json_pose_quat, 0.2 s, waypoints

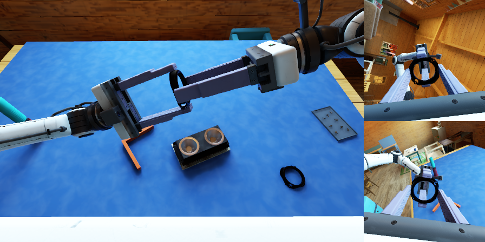R 381 -10 363, 0 92 -40, 86 -20 -46, 72. L 382 7 357, 1 -91 42, 51 37 78, 73. Base. Head 0 56. Camera 141 0 605, 56 0 -83, 0 -100 0
{"right": {"position": [0.381, -0.010, 0.363], "rotation": [0.474, -0.726, -0.417, -0.273], "gripper": 0.072}, "left": {"position": [0.382, 0.007, 0.357], "rotation": [0.815, 0.516, 0.145, -0.218], "gripper": 0.073}, "base": [0.000, 0.000, 0.000], "head": [-0.002, 0.977]}

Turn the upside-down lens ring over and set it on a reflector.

{"right": {"rotation": [0.473, -0.726, -0.417, -0.273], "gripper": 0.067}, "left": {"position": [0.381, 0.007, 0.357], "rotation": [0.816, 0.516, 0.144, -0.219], "gripper": 0.068}}
